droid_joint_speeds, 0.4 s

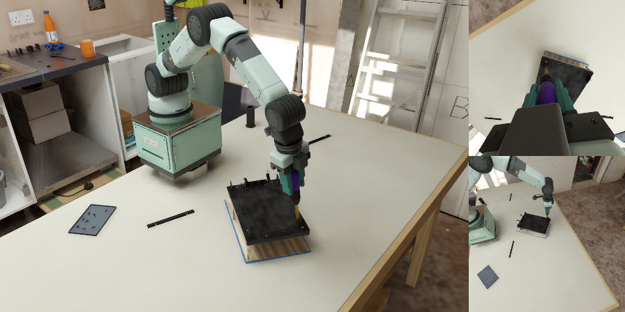R joints 12 47 2 79 11 55 -7, 575 -105 224, 4 16 -99, -17 -97 -17, 34. Camera 1074 -875 838, -59 64 -50, 75 66 -3

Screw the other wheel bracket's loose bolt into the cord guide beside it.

[0.00, 0.00, 0.00, 0.00, 0.00, 0.00, 0.00, 0.74]
